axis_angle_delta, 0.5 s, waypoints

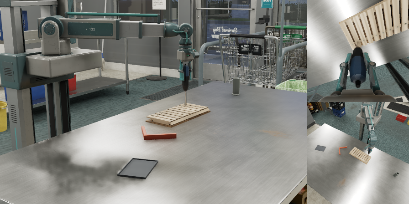R 576 354 171, 0 0 -100, -39 -92 0, 30. Base. Camera 1687 -1411 578, -58 78 -25, 81 59 -1

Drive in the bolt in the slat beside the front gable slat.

position: -0.3 -1.0 0.2; rotation: 0.99 -0.16 -0.05 4.1; gripper: 2.0
base: 0.0 0.1 0.0
